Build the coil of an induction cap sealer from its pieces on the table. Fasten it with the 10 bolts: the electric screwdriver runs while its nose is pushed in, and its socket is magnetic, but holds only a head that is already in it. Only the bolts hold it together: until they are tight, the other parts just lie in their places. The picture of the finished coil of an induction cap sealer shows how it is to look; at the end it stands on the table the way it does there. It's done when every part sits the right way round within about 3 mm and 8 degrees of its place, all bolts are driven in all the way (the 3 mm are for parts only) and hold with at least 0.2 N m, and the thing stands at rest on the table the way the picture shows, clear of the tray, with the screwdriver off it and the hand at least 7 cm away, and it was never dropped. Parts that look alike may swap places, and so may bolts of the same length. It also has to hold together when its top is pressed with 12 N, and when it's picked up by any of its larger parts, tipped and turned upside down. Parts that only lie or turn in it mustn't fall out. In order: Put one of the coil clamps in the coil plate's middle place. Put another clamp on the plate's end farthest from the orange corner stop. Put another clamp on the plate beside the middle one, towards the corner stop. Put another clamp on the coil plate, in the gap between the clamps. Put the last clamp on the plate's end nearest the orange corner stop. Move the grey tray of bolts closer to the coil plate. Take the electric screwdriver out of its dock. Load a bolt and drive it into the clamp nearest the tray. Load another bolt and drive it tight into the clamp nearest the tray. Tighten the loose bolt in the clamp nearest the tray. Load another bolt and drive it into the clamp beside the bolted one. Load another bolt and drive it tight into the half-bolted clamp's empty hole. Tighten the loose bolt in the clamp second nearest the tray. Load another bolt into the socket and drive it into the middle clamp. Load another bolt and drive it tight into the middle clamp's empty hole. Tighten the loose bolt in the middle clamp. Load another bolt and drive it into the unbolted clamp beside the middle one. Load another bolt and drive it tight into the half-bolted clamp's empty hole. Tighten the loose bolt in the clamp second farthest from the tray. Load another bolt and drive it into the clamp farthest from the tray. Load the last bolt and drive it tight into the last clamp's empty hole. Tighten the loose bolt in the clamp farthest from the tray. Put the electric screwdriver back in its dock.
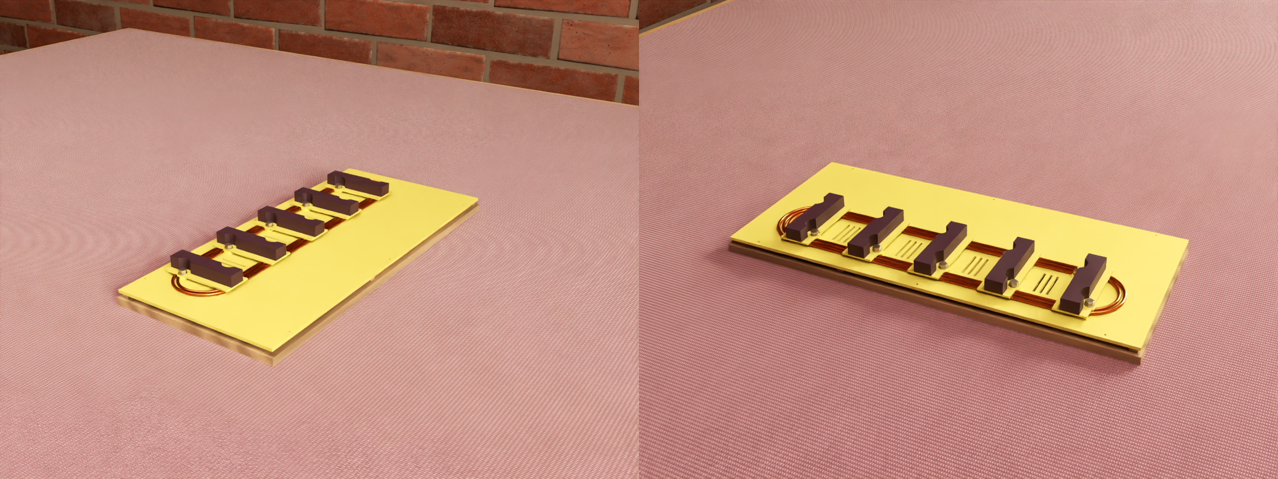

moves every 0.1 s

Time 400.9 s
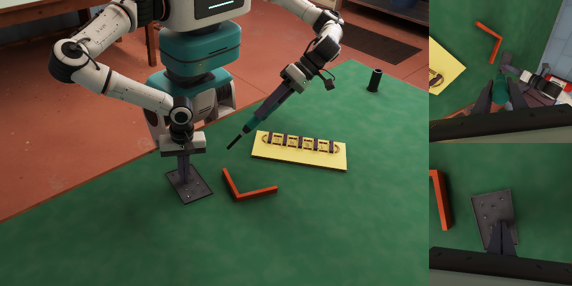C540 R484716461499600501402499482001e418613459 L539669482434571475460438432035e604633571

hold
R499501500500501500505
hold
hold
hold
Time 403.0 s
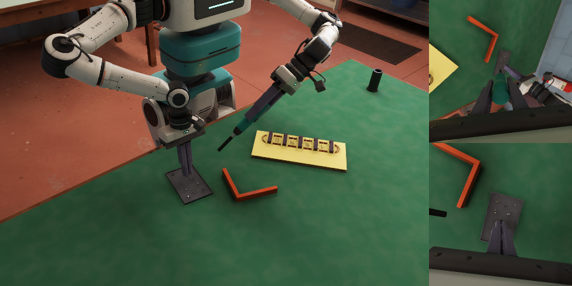C540 R487707462510599488424500435002e413611461 L531669480434571475460438432035e601633567

R512492505490456489500 L485499494
R513492506492455488500 L490499497
R513491507495458488500 L495499499
R512491507497462488500
R509493507498465488500
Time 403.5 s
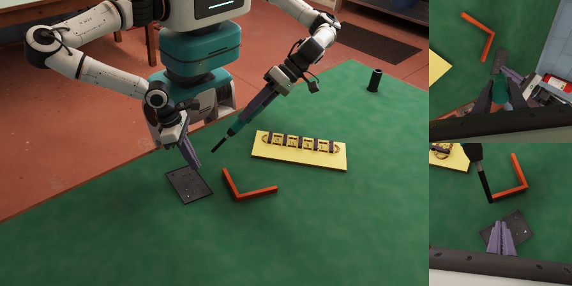C540 R494703466539592497492500400002e400609470 L528668478434571475460438432035e599633564

R507493508500468489500
R507493507501471491500
R506494505501477493500
R504496505501485495500
R501498503500493497500
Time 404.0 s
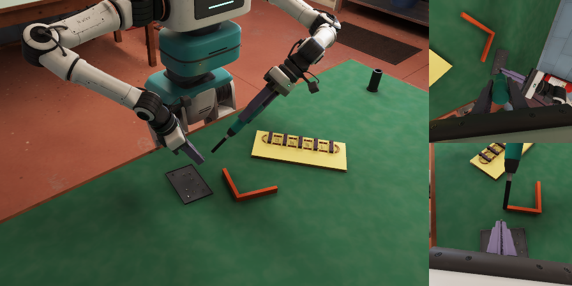C540 R497700469549586517533500406002e398609471 L528669478434571475460438432035e599633564

R500500501
R500500501500499500500
hold
R500500500
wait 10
L499499500
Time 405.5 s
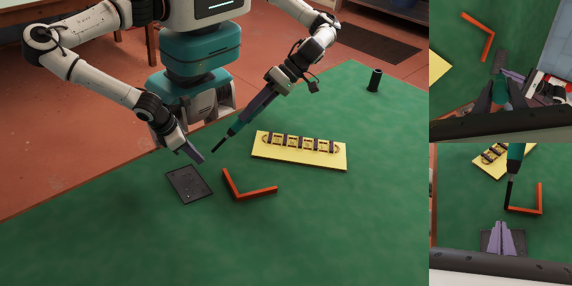C540 R497700469549585518534500406002e398609471 L528669478434571475460438432035e599633564

L497501500
L495503500
L492505500
L491505499
L492506499
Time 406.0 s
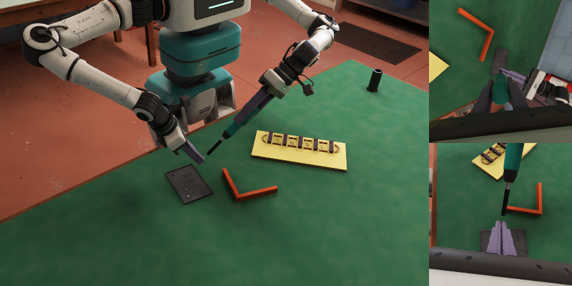C540 R497700469549585518534500406002e398609471 L524671478434571475460438432035e598634563

L494505500
R500499500 L495504500
L496502499
L498502499
L499501499
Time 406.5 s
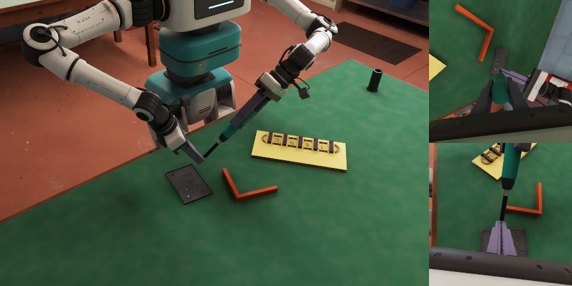C540 R497700469549585518534500406002e398609471 L522673477433570475460438432035e597636562

L499501500
hold
hold
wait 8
L499501501
L499501502
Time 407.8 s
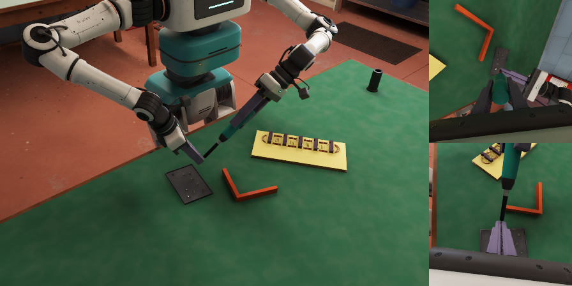C540 R497700469548586518534500406002e398609471 L522673478433570475460438432035e597636563

L498500502
hold
L498499499
L499499498
L500500498
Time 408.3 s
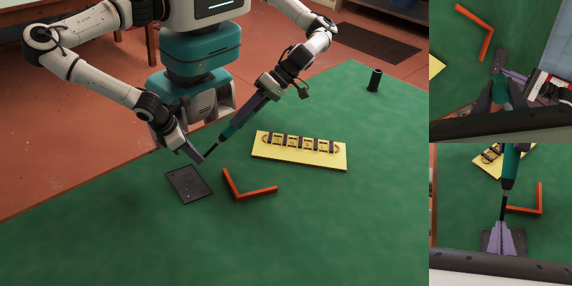C540 R497700469549586518534500406002e398609471 L521673477434571475460439432035e596636562

L501501499
L501502501
L500502501
L498501500500500500500
L497501499
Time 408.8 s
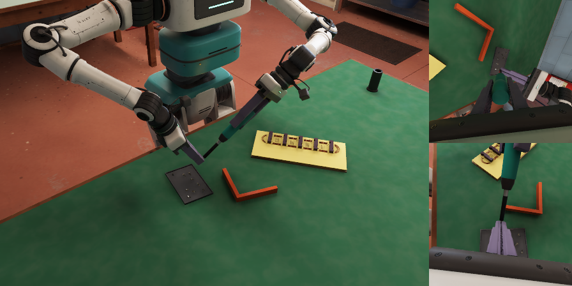C540 R497700469548586518534500406002e398609471 L522674477433570475460438432035e597636563

L495502499
L495503499
L495503499
hold
hold
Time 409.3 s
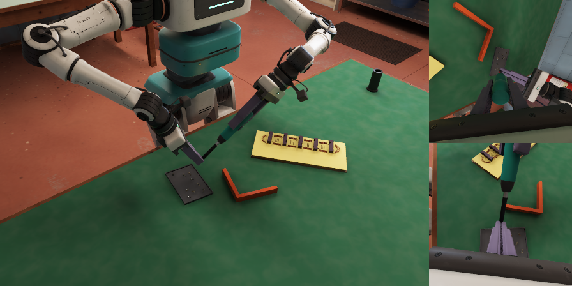C540 R496700469548586518534500406002e398609471 L521674477433570475460438432035e596637562

R502498501 L497501500
R502498501501500498500
R503498501502500495500
R503498502503500490500 L496501499
R503498502504500487500 L496500499
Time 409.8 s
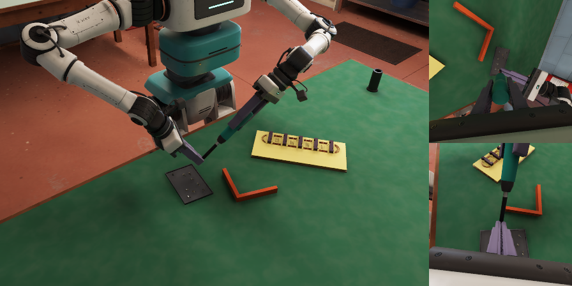C540 R496700469555581520534500406002e397609473 L520675477433571476460439432035e596636562

R504498501505500487500 L495500499
R504498500503500490500
R503498500501500494505 L496500499
R503497501501500497500 L497500500
L498499500
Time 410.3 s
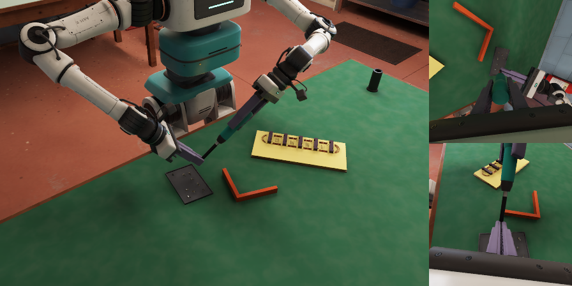C540 R497700469564573523534500406003e395609474 L520674477434570475460438432035e596636562

L500498501
L501497501
L501498501
hold
L499499500
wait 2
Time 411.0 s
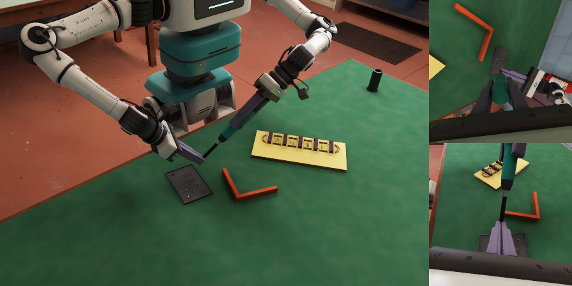C540 R497700469565573523534500406002e395609474 L521673477433570475460438432035e596636562

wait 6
R500499500500500500515
R500500501500500500507
hold
hold
R501500500
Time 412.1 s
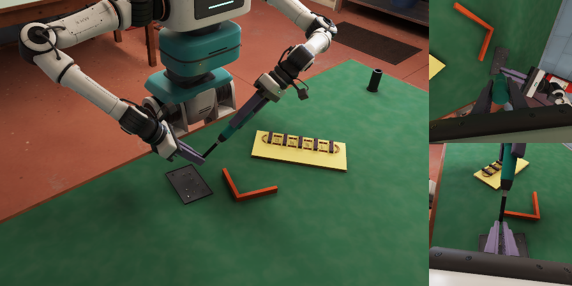C540 R497700469564573523534500406008e395609474 L521673477433570476460439432035e596636562

hold
hold
L500498500
L502496501
L506494504500500499500
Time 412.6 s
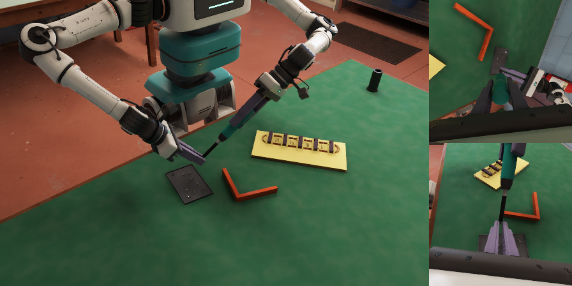C540 R498700469565573523534500406008e395609474 L521673477433570475460438432035e596636562

L512493509501500496500
L520492515503500491500
L527492521505501487500
R501500502500499500500 L533493527507500482500
R505500504500498499500 L537494533508500478500
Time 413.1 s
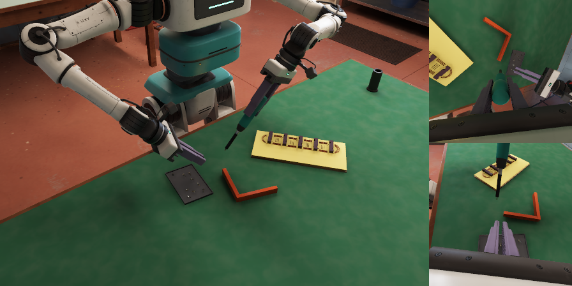C540 R498700470564573524535500406008e396609474 L535669489453587482447456428035e603626565

R511501509500497499500 L538494535509500476500
R517501514500495499500 L539495535509500475500
R524501519501492499500 L535497533508501477500
R529501523501490498500 L531501529507500480500
R533501525501490498500 L524505522506500485500
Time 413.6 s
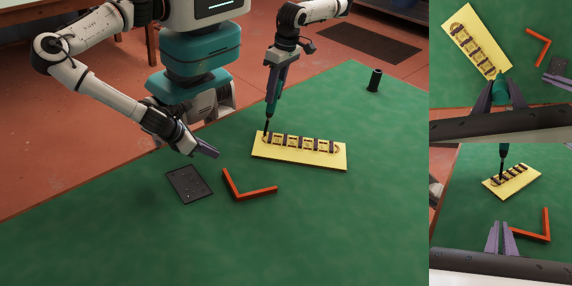C540 R510701479563570534547500412008e404612467 L554669507493600496436493424035e607611566

R533501525501490498500e534507480 L516509514504500491500
R533502526501489498500 L508510508502500495500
R535501526501489498500 L503509503501500498500
R535502527501489498500 L500506500
R534503527501489498500
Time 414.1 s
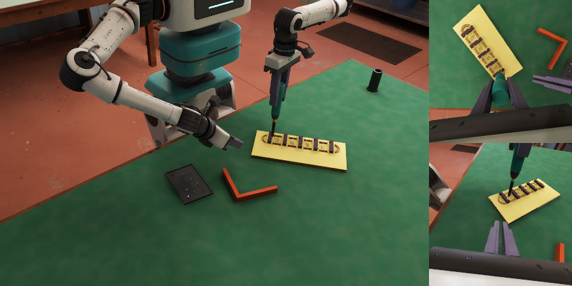C540 R529702494556567548565500424008e424618458 L557673509499600499435499424035e607611566

R533503526501490498500 L500500500
R532504525501491499500
R528506522501492499500
R522509519501493499500
R515511514501496499500
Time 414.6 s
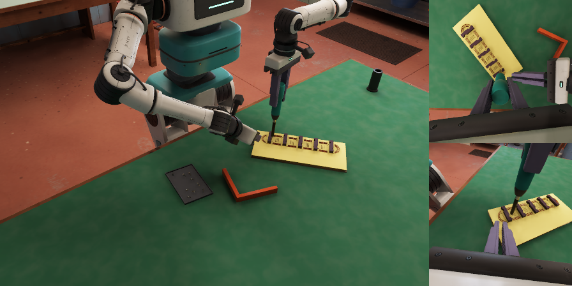C540 R544705506549565558576501435008e445625456 L557673509499600499435499424035e607611566

R508513508500498499500
R504513504e508506502
R502511501
R500508500
R499507499
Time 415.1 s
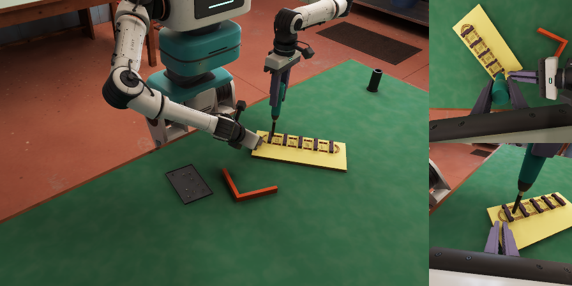C540 R546711508549565559577500436008e449630457 L557673509499600499435499424035e607611566

R500505499
hold
hold
hold
hold
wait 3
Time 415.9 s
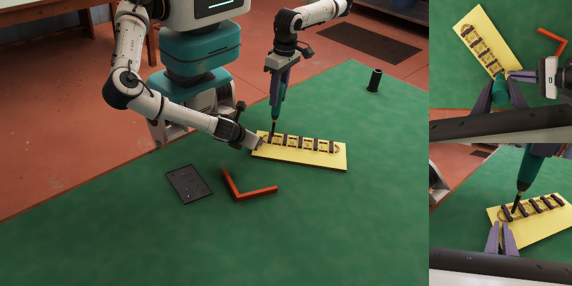C540 R546711508550564559577500436008e449630457 L557673509499600499435499424035e607611566

hold
hold
hold
hold
hold
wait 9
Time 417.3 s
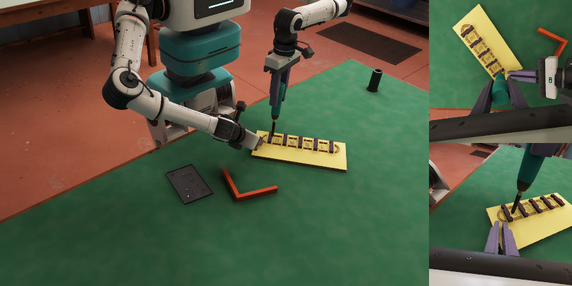C540 R546711508550564559577500436008e449630457 L557673509499600499435499424035e607611566

L500501500
L501503499
L501504499
L501505499
L501506500
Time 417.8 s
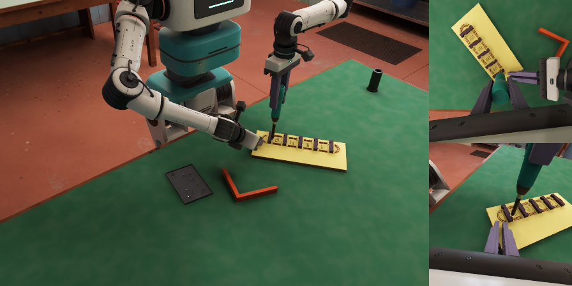C540 R546711508550564559577500436008e449630457 L557676509499600499435499424035e607612566

L501505500
L501503500
L501502500
L500502500
L500501500
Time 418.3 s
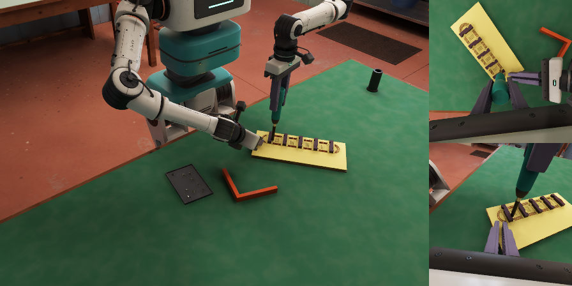C540 R546711508550564559577500436008e449630457 L557678509499600499435499424035e607613567

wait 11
L500499499
L499499499
hold
hold
L500500500
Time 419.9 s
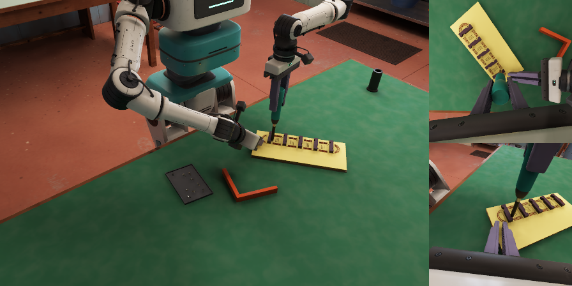C540 R546711508550564559577500436008e449630457 L557678509499600499435499424035e607613566

hold
hold
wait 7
L500500499
L500501499
L500501500
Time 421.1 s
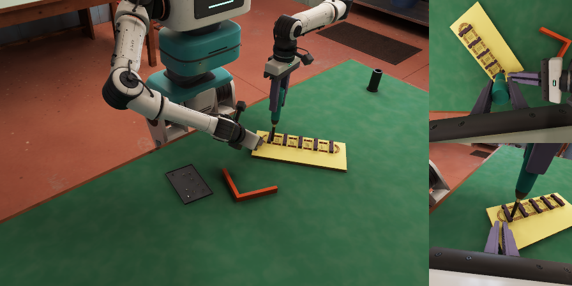C540 R546711508550564559577500436008e449630457 L557678509499600499435499424035e606614566

hold
L500501499
hold
L500501498
L500501498
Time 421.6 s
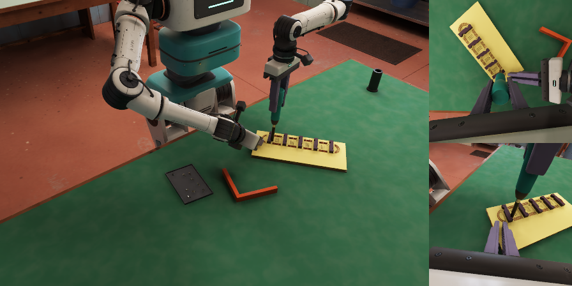C540 R546711508550564559577499436008e449630457 L557678509500600500435500424035e606614566

hold
hold
L501501500
L501501501
hold
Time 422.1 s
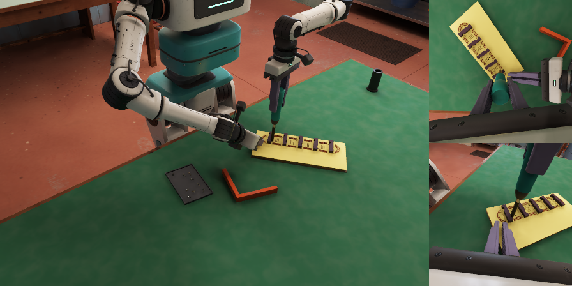C540 R546711508550564559577499436008e449630457 L557678509499600499435499424035e606614566

hold
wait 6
L500502499
L500503500
L501504500
L501504500
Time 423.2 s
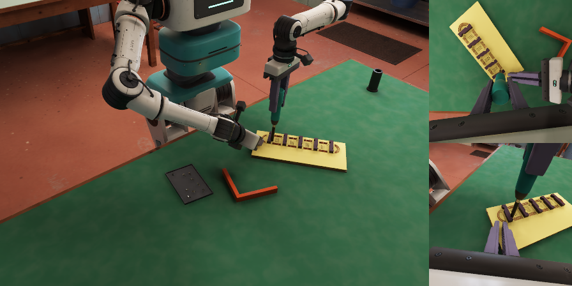C540 R546711508550564559577499436008e449630457 L557679509499600499435499424035e607614566

L501504500
hold
hold
hold
hold
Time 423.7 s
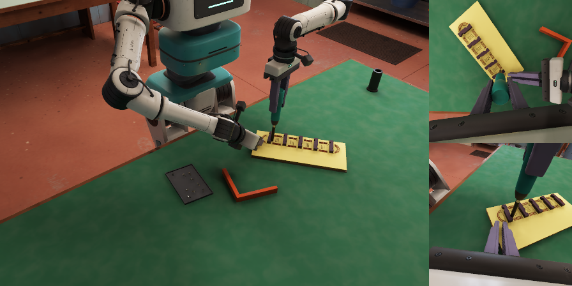C540 R546711508550564559577499436008e449630457 L557679509499600499435499424035e607614567

hold
hold
hold
hold
L501502500
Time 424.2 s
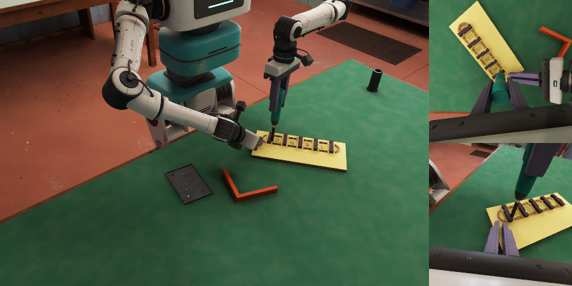C540 R546711508550564559577499436008e449630457 L557679509499600499435499424035e607614567

L501501500
L501500500
L500500499
hold
hold
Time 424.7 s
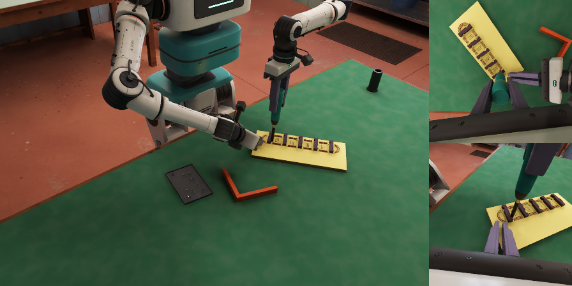C540 R546711508550564559577500436008e449630457 L557679509499600499435499424035e606614566

hold
L501501500
hold
hold
L500500499
L500499499
